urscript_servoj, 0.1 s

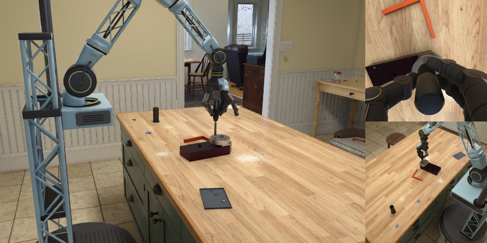R joints 5 30 0 109 5 39 0, 693 -33 960, 4 6 -100, 99 -15 3, 20, tips 0 -22 175, 30 9 177, 0 21 177, -30 95 176. Torso joints 506. Camera -14 -1526 1362, 32 91 -26, 94 -33 0
servoj([0.0827, 0.5298, 0.0058, 1.8964, 0.0927, 0.6810, 0.0019])
rq_move(222)
set_thumb([0.000, -0.022, 0.175])
set_index([0.030, 0.009, 0.177])
set_middle([0.000, 0.021, 0.177])
set_ring([-0.030, 0.095, 0.176])
set_torso([0.506])

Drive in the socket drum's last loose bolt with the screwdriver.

servoj([0.0791, 0.5350, 0.0030, 1.8959, 0.0907, 0.6790, 0.0073])
rq_move(248)
set_thumb([0.000, -0.004, 0.168])
set_index([0.030, 0.002, 0.175])
set_middle([0.000, 0.000, 0.168])
